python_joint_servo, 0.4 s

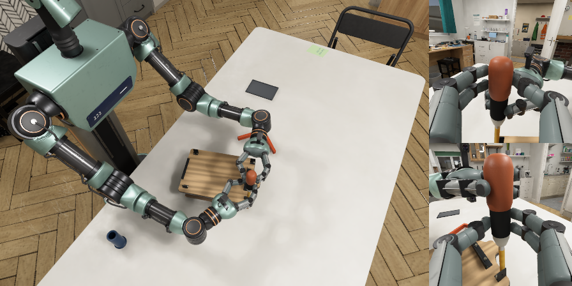R joints 36 -3 57 86 -70 3, 679 9 203, 32 95 -1, 95 -32 1, 23, tips 0 -20 144, 12 20 147, -12 19 146. L joints 38 1 62 89 -73 10, 680 20 252, 29 -96 2, -96 -29 1, 27, tips 0 22 145, 12 -22 146, -12 -22 146. Torso joints 671. Base. Camera 828 -384 1088, -32 46 -83, 86 51 -5
right.servo_j([0.632, -0.048, 0.997, 1.500, -1.215, 0.053])
right.gripper.move(0.023)
right.move_thumb(0.000, -0.020, 0.144)
right.move_index(0.012, 0.020, 0.147)
right.move_middle(-0.012, 0.019, 0.146)
left.servo_j([0.666, 0.011, 1.073, 1.553, -1.280, 0.176])
left.gripper.move(0.027)
left.move_thumb(0.000, 0.022, 0.145)
left.move_index(0.012, -0.022, 0.146)
left.move_middle(-0.012, -0.022, 0.146)
torso.move(0.671)
base.move(0.000, 0.000, 0.000)

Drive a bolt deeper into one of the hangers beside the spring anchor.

right.servo_j([0.641, -0.047, 0.962, 1.510, -1.212, 0.026])
right.gripper.move(0.008)
right.move_thumb(0.000, 0.010, 0.129)
right.move_index(0.012, -0.009, 0.134)
right.move_middle(-0.012, -0.008, 0.133)
left.servo_j([0.665, 0.011, 1.048, 1.560, -1.277, 0.150])
left.gripper.move(0.012)
left.move_thumb(0.000, -0.010, 0.129)
left.move_index(0.012, 0.004, 0.135)
left.move_middle(-0.012, 0.003, 0.135)
